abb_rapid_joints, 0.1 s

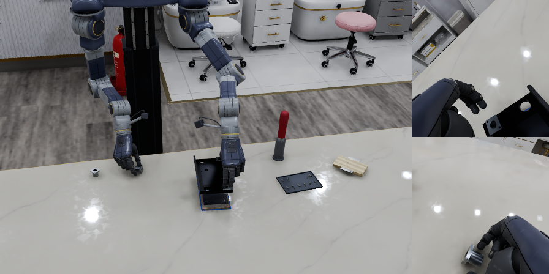R joints 44 -5 -60 98 -14 -55 47, 469 -81 16, 14 34 -93, 92 -38 -1, 23, tips 15 20 124, 15 73 126, 6 43 74, -10 40 66, -21 39 59. L joints 20 63 -51 44 38 -59 9, 716 210 128, -3 1 -100, -100 9 3, 42, tips 15 -18 124, 24 -75 125, 6 -75 125, -10 -40 66, -21 -40 60. Torso joints 592. Base. Camera 1909 -132 1149, -80 18 -57, 20 98 2
T_ROB_R: MoveAbsJ [44.3,-5.3,-59.7,98.4,-13.6,-54.6,46.9], vmax, fine, tool0;
T_ROB_R: g_MoveTo 22.5;
T_ROB_R: Set_thumb [15.1,20.4,124.3];
T_ROB_R: Set_index [15.4,72.8,125.7];
T_ROB_R: Set_middle [6.4,43.2,74.1];
T_ROB_R: Set_ring [-10.1,40.5,66.0];
T_ROB_R: Set_little [-21.3,39.1,59.3];
T_ROB_L: MoveAbsJ [19.6,63.1,-50.6,44.3,37.7,-59.2,9.0], vmax, fine, tool0;
T_ROB_L: g_MoveTo 41.9;
T_ROB_L: Set_thumb [15.0,-18.4,124.0];
T_ROB_L: Set_index [23.8,-75.5,125.0];
T_ROB_L: Set_middle [6.5,-75.3,125.3];
T_ROB_L: Set_ring [-9.7,-40.2,66.0];
T_ROB_L: Set_little [-21.5,-39.6,59.6];
Set_torso [591.9];
Set_base [0.0,0.0,0.0];

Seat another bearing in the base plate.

T_ROB_R: MoveAbsJ [44.4,-5.4,-59.6,98.4,-13.6,-54.6,46.7], vmax, fine, tool0;
T_ROB_R: g_MoveTo 19.2;
T_ROB_R: Set_thumb [15.1,23.5,124.3];
T_ROB_R: Set_index [15.4,67.8,125.7];
T_ROB_R: Set_middle [6.4,43.3,74.1];
T_ROB_R: Set_ring [-10.1,40.4,65.6];
T_ROB_R: Set_little [-20.9,39.2,59.6];
T_ROB_L: Set_thumb [15.2,-18.8,124.0];
T_ROB_L: Set_index [23.8,-75.5,124.9];
T_ROB_L: Set_middle [6.4,-74.8,124.6];
T_ROB_L: Set_ring [-9.8,-40.2,66.1];
T_ROB_L: Set_little [-21.5,-39.6,59.7];
